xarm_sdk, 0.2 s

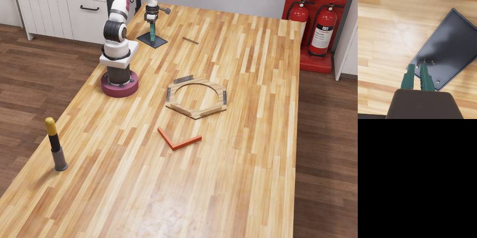R 40 394 44, 3 -12 -99, -3 99 -12, 10. Camera 603 -1361 1107, -17 73 -66, 97 25 2
arm.set_servo_cartesian([39.7, 393.8, 44.3, -172.9, 1.7, -178.1])
arm.set_gripper_position(106)

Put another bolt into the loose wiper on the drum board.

arm.set_servo_cartesian([41.1, 393.6, 43.4, -173.0, 1.6, -178.1])
